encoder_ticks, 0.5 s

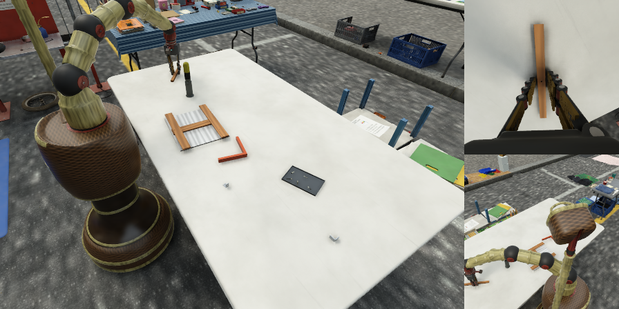R joints -39 51 19 53 0 56 -15, 631 489 22, 0 0 -100, -81 58 0, 28. Torso joints 152. Base. Camera 77 -1163 814, 38 63 -68, 85 -52 -1
1602,2630,2270,2647,2046,2691,1878,28,152,0,0,2048

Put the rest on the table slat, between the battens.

1602,2630,2270,2646,2045,2691,1879,11,152,0,0,2048
